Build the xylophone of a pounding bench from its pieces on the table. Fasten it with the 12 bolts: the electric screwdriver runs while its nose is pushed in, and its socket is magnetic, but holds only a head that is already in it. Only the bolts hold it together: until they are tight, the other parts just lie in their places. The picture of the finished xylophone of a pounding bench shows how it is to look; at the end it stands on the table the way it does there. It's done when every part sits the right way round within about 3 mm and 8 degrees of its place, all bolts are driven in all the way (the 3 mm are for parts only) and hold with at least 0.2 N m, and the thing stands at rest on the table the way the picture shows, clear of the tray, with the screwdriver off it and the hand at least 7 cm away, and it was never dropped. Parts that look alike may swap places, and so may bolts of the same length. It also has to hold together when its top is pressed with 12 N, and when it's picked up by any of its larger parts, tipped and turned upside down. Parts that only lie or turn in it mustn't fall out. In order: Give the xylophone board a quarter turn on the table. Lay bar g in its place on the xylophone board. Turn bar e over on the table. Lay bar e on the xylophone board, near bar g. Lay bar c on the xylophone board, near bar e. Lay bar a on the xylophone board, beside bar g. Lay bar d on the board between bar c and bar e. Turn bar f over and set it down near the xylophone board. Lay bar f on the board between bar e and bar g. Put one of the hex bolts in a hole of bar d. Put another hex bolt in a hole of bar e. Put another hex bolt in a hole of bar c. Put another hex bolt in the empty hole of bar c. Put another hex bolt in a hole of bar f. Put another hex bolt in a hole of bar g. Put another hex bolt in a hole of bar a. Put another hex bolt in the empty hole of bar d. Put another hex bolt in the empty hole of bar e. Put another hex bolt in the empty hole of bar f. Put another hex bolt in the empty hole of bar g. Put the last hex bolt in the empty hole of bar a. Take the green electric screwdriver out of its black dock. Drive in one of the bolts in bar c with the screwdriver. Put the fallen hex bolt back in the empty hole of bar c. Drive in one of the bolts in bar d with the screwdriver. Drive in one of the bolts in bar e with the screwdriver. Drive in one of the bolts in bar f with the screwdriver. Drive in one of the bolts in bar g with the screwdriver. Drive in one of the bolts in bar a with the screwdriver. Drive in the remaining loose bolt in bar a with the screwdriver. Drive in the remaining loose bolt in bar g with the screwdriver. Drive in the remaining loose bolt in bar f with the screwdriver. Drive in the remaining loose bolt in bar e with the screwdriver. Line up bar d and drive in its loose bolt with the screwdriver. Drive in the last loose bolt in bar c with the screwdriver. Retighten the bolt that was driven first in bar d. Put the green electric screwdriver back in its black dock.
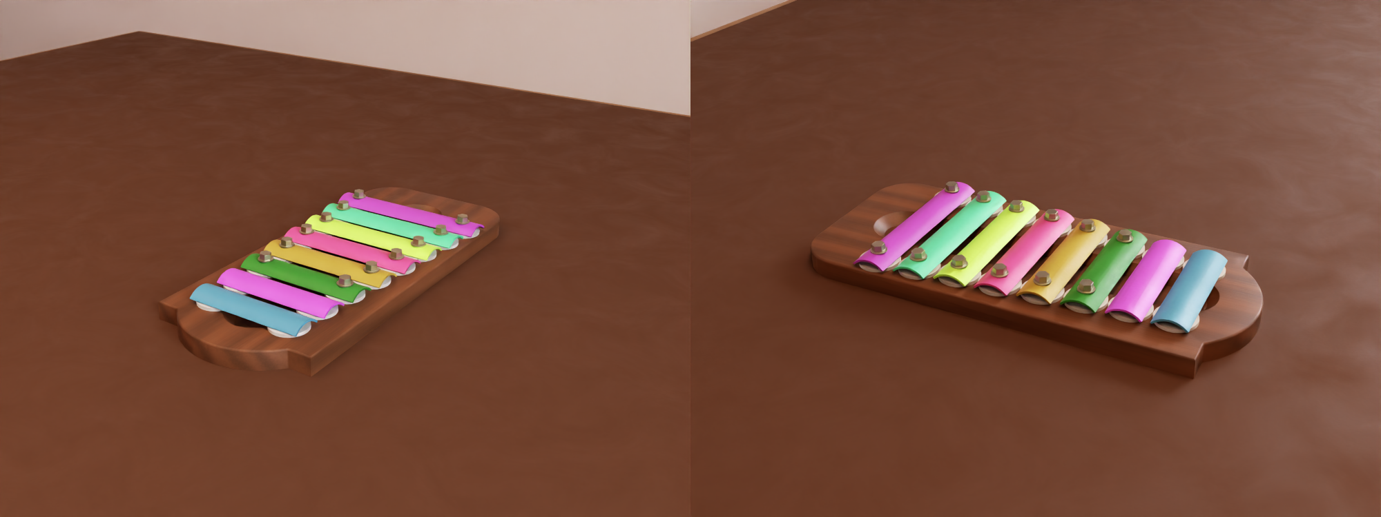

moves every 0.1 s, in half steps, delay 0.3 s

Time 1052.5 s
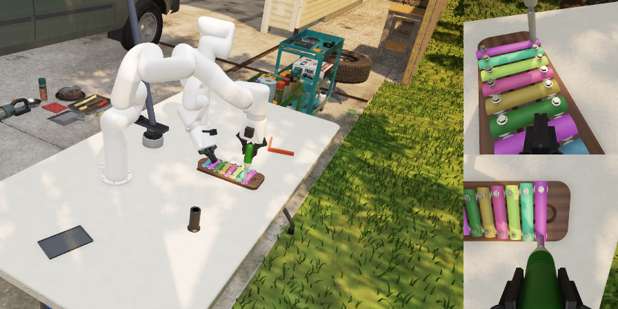C529 R544710630500600501591501458035e443618612 L509741659558557442429499429000e489615740

hold
hold
hold
hold
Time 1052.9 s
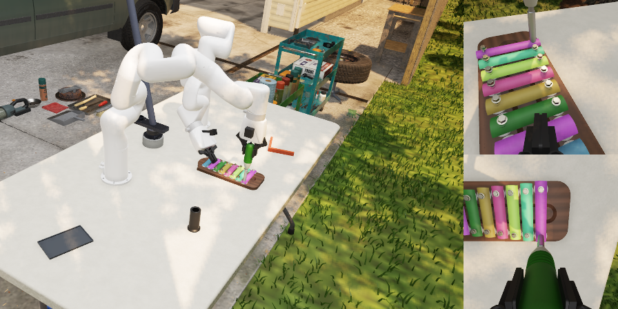C529 R544710630500600501591501458035e443618612 L509741659558557442429499429000e489615740

hold
hold
hold
hold
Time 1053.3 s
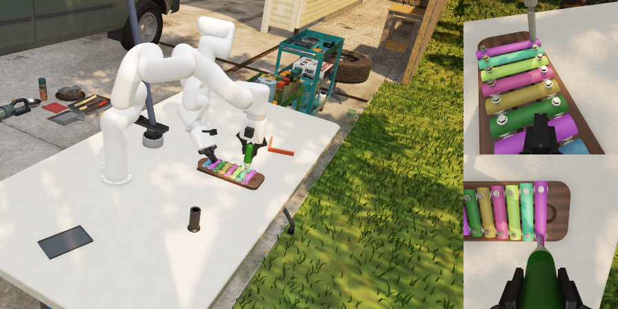C529 R544710630500600501591501458035e443618612 L509741659558557442429499429000e489615740

hold
hold
hold
hold
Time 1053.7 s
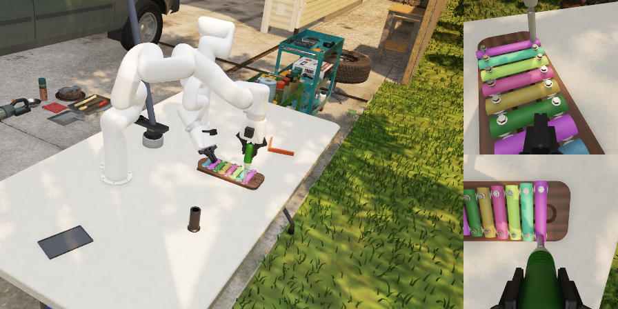C529 R544710630500600501591501458035e443618612 L509741659558557442429499429000e489615740

hold
hold
hold
hold
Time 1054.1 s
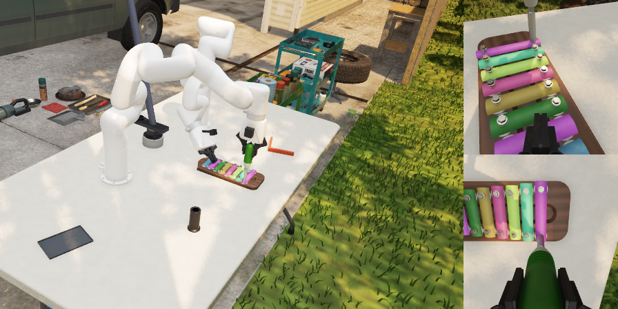C529 R544710630500600501591501458035e443618612 L509741659558557442429499429000e489615740

hold
hold
hold
hold
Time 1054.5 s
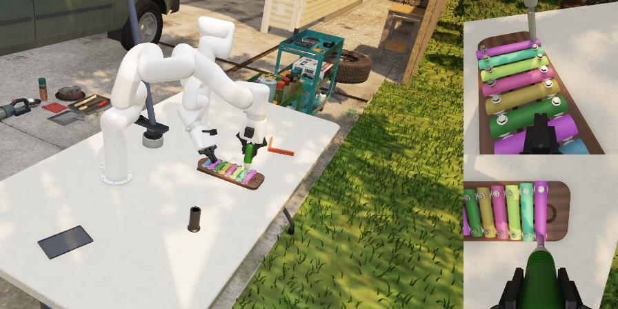C529 R544710630500600501591501458035e443618612 L509741659558557442429499429000e489615740

hold
hold
hold
hold
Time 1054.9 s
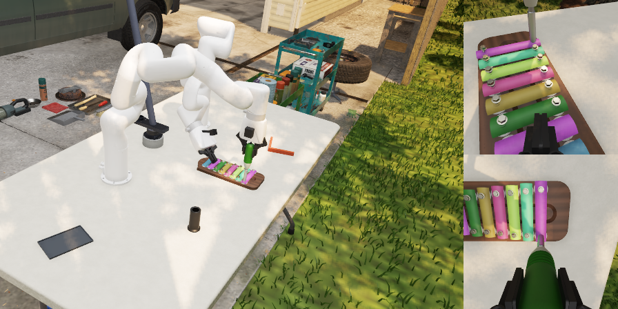C529 R544710630500600501591501458035e443618612 L509741659558557442429499429000e489615740

hold
hold
hold
hold
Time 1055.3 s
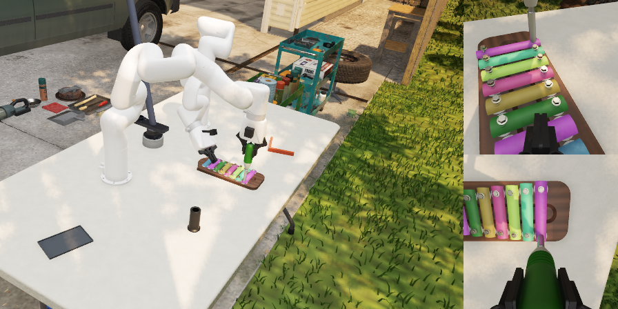C529 R544710630500600501591501458035e443618612 L509741659558557442429499429000e489615740

hold
hold
R497514499
R497502499
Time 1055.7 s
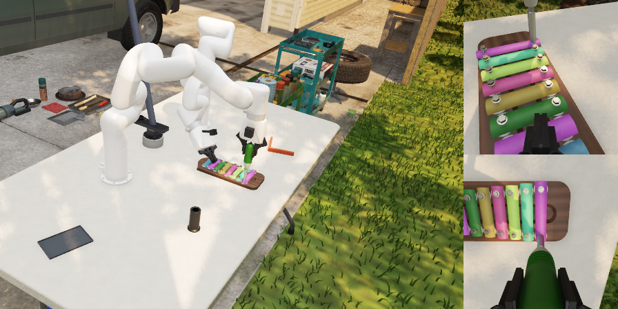C529 R544710630500600501591501458035e443618612 L509741659558557442429499429000e489615740

R497490499
R500480500
R498474504498500501500
R497470517493500504500
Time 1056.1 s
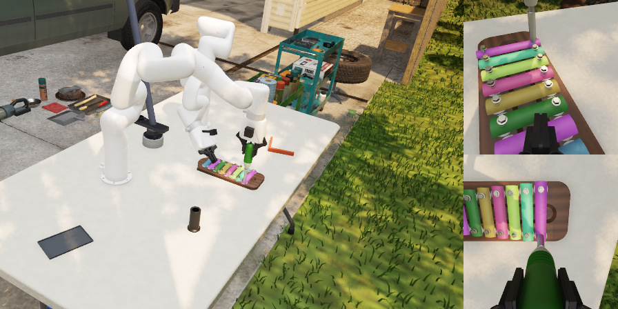C529 R544709630500600501591500458035e443618612 L509741659558557442429499429000e489614740

R492480532487500506500
R487496542484500508500
R488500539481500508500
R490502533486500507500
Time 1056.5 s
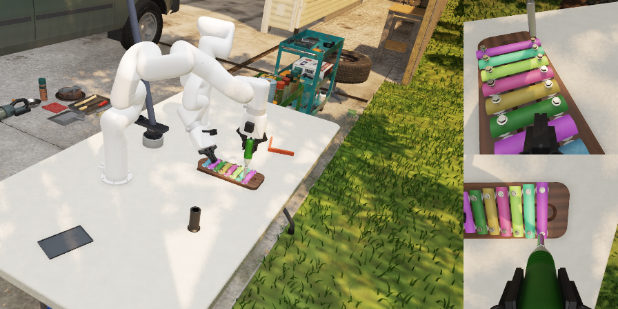C529 R543705632499600498591500458035e442617613 L509741659558557442429499429000e489615740

R493504526489500505500
R497506509
R500504507498498501500
R500504500
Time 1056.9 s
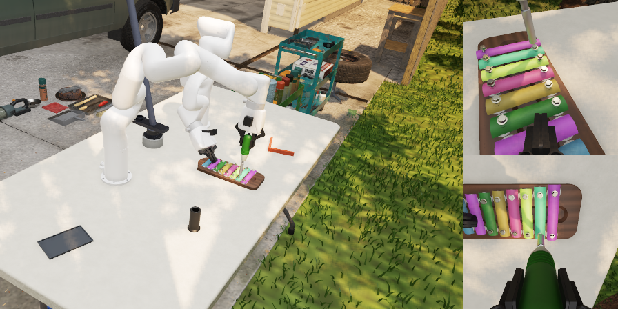C529 R541706640493599487591501458035e446619616 L509741659558557442429499429000e489614740

R500504500
hold
R499502498
R498502497502500499500
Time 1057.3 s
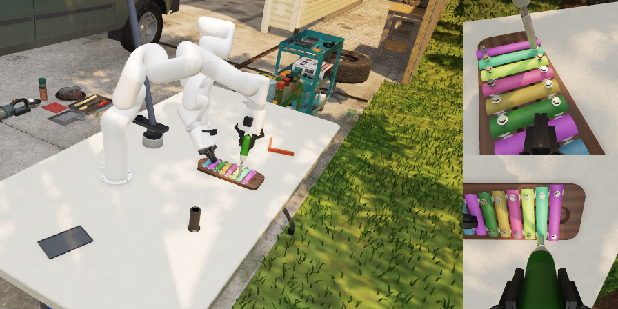C529 R540707641492599485591501458035e447620617 L509741659558557442429499429000e489614740

hold
R498502494502500499500
R498502497502500499500
R498502494
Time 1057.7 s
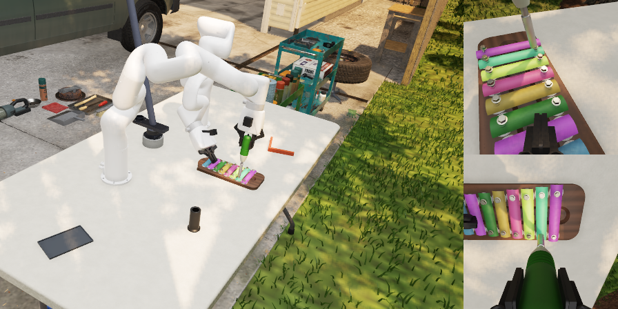C529 R540707641493599486591500458035e447620617 L509741659558557442429499429000e489614740

R498502497503500501500
R498502497503500501500
R498502497504500499500
R496502498
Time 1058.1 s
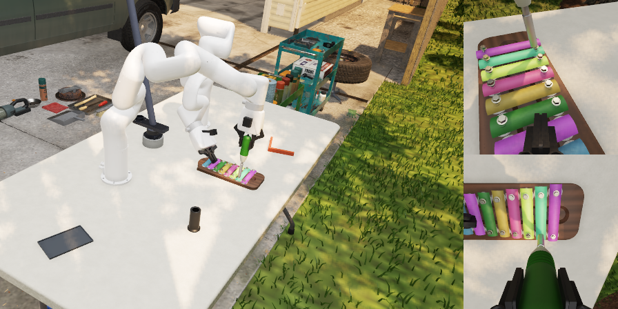C529 R540707640494599487591500458035e446619617 L509741659558557442429499429000e489614740

R497504495
R498504497502500499500
R498504497
R498502497503500501500
